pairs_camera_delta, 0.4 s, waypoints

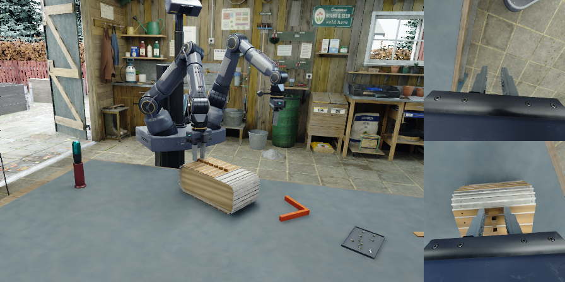R -57 69 1289, -3 96 27, 69 -17 70, 34. L 317 -95 1502, -3 96 28, 0 -28 96, 24. Base. Camera 567, 3 -96 -28

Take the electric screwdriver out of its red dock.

R: position x=-24 y=-42 z=-14 rotation rx=+0.0 ry=-0.5 rz=-0.1 | L: position x=+0 y=+0 z=+0 rotation rx=+0.1 ry=+0.0 rz=-0.2 | base forward=+0 left=+0 turn_left=+0.0
